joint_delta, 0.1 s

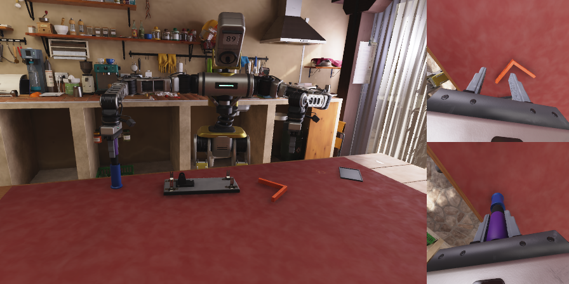R joints 87 68 -95 73 -89 82 -84, 470 -482 909, 1 0 -100, 100 -2 1, 30. L joints 73 55 -72 104 81 -96 119, 439 260 932, 0 0 -100, 95 -31 0, 51. Torso joints 409. Base. Camera 1499 -140 1274, -96 6 -29, 5 100 3

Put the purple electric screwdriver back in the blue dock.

R499501500502501501501470 B500500500
